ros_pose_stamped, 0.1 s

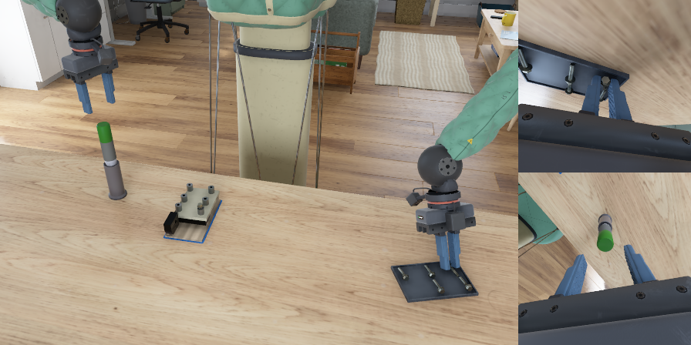R 557 -266 266, 0 0 -100, 94 -34 0, 56. L 630 552 20, 45 24 -86, -48 87 0, 13. Base. Camera 1413 334 721, -81 -21 -55, -24 97 0
right_pose: {position: {x: 0.5568, y: -0.2659, z: 0.2660}, orientation: {x: -0.819, y: -0.574, z: 0.000, w: 0.001}}
right_gripper: {position: 0.0557}
left_pose: {position: {x: 0.6296, y: 0.5521, z: 0.0199}, orientation: {x: -0.242, y: 0.933, z: 0.065, w: 0.257}}
left_gripper: {position: 0.0134}
base: {forward: 0.0000, left: 0.0000, turn_left: 0.000}

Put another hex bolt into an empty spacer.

right_pose: {position: {x: 0.5569, y: -0.2662, z: 0.2658}, orientation: {x: -0.819, y: -0.574, z: 0.000, w: 0.001}}
left_pose: {position: {x: 0.6294, y: 0.5520, z: 0.0198}, orientation: {x: -0.242, y: 0.933, z: 0.064, w: 0.259}}
left_gripper: {position: 0.0086}
